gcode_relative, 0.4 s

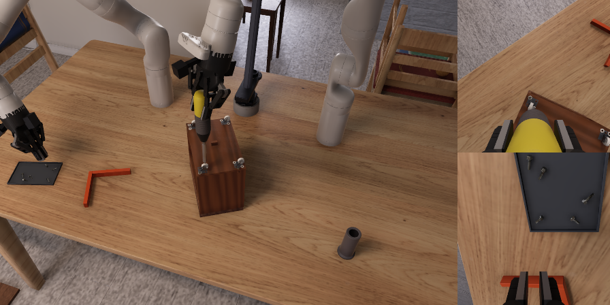R 541 -497 118, 14 40 -91, -97 -15 -22, 10. L 495 26 396, 25 -18 -95, -57 -82 1, 37. Camera 1150 309 967, -67 -22 -71, -32 95 1

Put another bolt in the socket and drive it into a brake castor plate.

T1 G91 G1 X16.1 Y-59.3 Z-32.2 A-4.4 B8.1 C-23.2 S10.0
T2 G91 G1 X0.0 Y0.0 Z0.0 A0.0 B0.0 C0.0 S25.4
